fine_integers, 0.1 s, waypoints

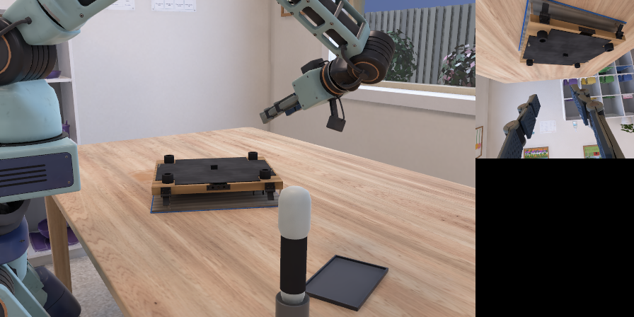R 543 -36 235, -2 90 -43, -98 -10 -16, 56. Base. Camera -43 -867 375, 48 84 -24, 87 -50 -1
54287,-3638,23450,-16499,13446,8768,5616,0,0,0

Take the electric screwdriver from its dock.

50449,-10130,25093,-18400,13252,7266,5612,-19,-14,0
